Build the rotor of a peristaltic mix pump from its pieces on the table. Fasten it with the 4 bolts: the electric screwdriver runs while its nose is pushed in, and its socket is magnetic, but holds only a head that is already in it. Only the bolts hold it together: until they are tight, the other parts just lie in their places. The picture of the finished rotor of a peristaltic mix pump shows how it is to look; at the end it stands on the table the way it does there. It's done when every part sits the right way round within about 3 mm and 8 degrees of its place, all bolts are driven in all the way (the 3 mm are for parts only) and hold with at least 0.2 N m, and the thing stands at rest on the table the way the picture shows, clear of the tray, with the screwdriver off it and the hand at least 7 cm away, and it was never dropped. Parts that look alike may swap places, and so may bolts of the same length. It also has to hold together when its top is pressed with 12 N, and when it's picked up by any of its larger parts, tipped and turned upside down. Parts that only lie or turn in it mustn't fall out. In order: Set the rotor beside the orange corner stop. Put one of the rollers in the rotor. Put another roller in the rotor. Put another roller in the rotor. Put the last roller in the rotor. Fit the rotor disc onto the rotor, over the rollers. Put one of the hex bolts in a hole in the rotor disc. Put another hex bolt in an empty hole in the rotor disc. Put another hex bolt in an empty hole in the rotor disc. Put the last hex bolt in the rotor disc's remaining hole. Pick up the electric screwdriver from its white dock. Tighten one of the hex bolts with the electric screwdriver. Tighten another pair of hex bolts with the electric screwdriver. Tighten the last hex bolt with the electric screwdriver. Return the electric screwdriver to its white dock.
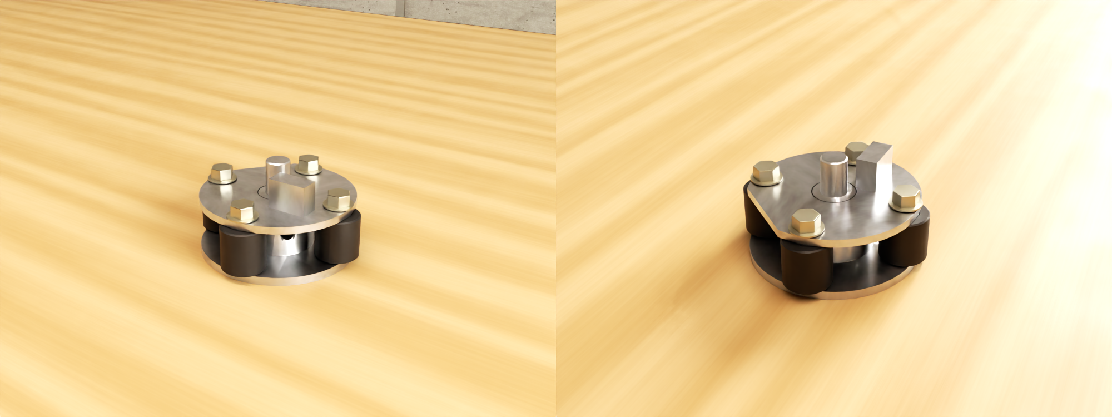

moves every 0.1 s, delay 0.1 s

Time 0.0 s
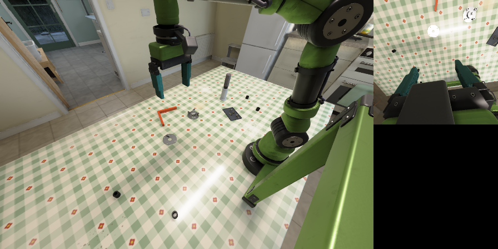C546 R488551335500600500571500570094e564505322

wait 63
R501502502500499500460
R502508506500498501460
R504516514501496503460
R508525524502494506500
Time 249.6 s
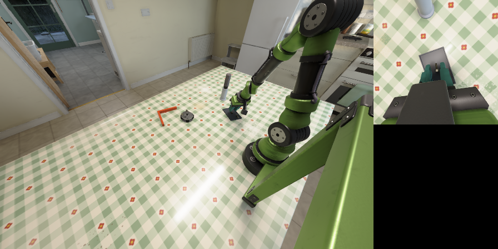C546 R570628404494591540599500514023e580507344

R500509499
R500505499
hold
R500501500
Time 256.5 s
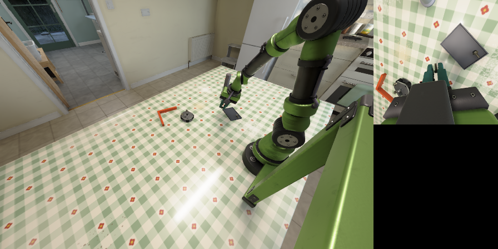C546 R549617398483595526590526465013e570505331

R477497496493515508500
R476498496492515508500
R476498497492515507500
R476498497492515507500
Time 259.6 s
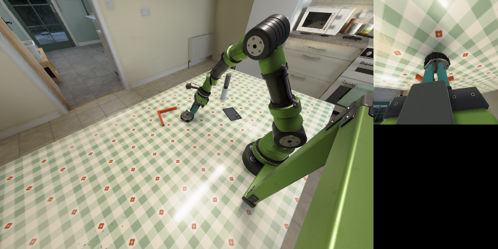C546 R505622390460592497506500400013e546516337

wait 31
R501502500500498500500
R502504501
R501505500500498500500
R500505499
R499503500
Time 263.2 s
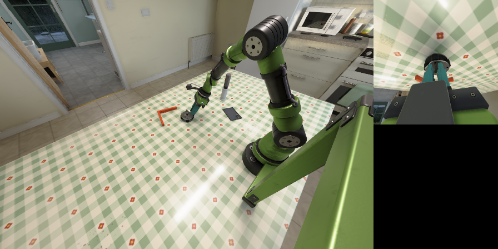C546 R505623390460592496509500400013e545517338

R499502500
hold
R499500500
R498500500
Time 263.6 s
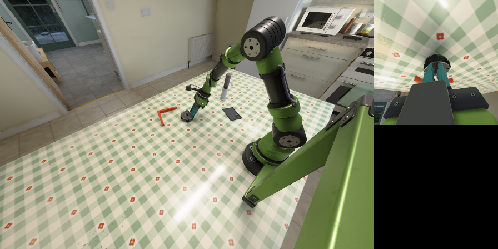C546 R505624390460592496509500400013e545517339

hold
R498500500500500505500
R499501500500500510500
R500502499499500513500
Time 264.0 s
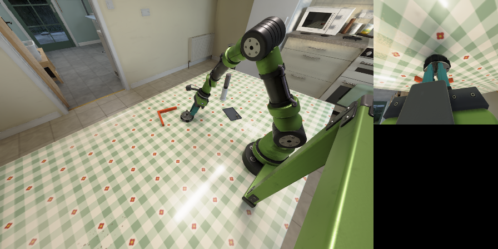C546 R505624390456590496509500400013e547517341

R501502499499500515500
R501501499499500515500
R501501499499500514500
R501501500499500514500
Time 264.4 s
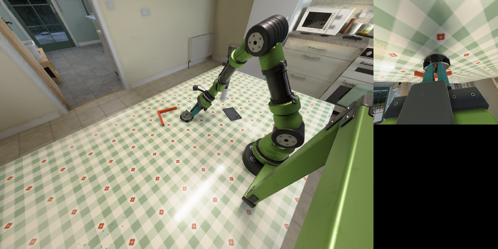C546 R505624390437578495508500400013e551518348

R501501500499500514500
R501501500499500514500
R501501500499500511500
R501501501
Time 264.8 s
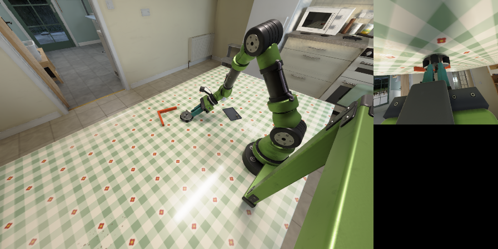C546 R506625390423563494508500400013e552521356

R501501501500500501500
hold
hold
hold
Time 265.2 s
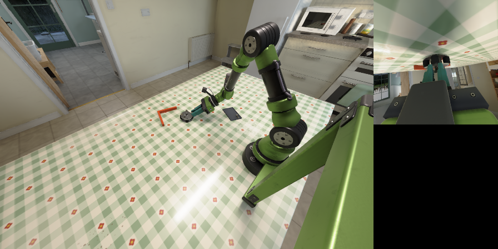C546 R506625390421561494508500400013e552522357

hold
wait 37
R500500500500500500515
R500500500500500500507
hold
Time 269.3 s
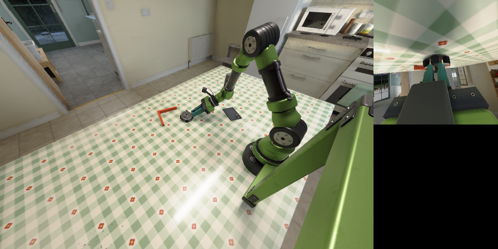C546 R506625390421561494508500400014e552522357

hold
hold
hold
R500499500
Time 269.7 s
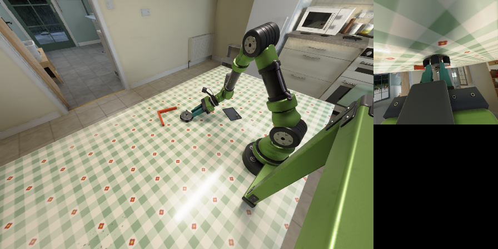C546 R506625390421561494508500400020e552522357

R500493500
R501486499
R502481500
R503479501499500499500
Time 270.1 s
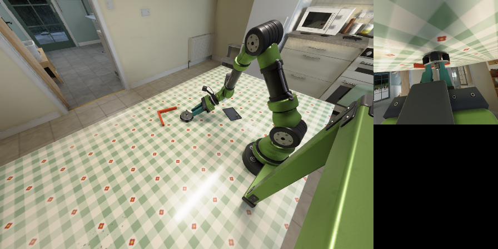C546 R506621390421561494508500400020e555518353

R507485501495502497500
R512492501492503495506
R517496500490504492500
R519496499488506490500
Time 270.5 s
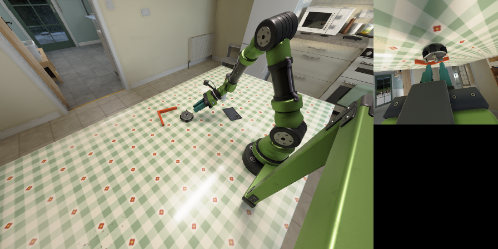C546 R510615391425565491505492400023e558515350

R521496499487507489496
R521496499487506489500
R521495500488506489500
R522495501488507488507
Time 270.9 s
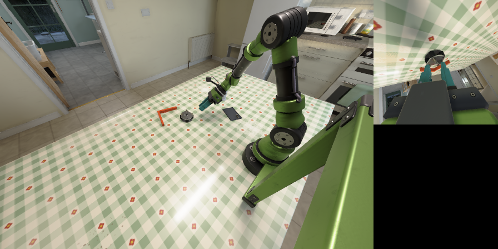C546 R519614390435575485492473404026e560513347

R522495501488508488500
R522496500488508488500
R523498499489508488500
R523499498489508488500
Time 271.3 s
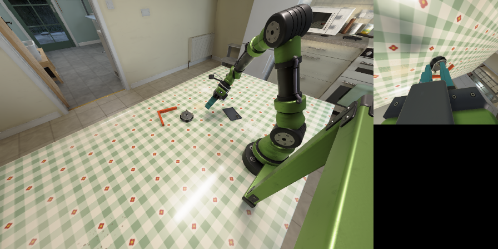C546 R529612391448582478475460412023e560512346

R522499499489508488500
R522499500490508487500
R522499500491508487500
R523499500491508487500
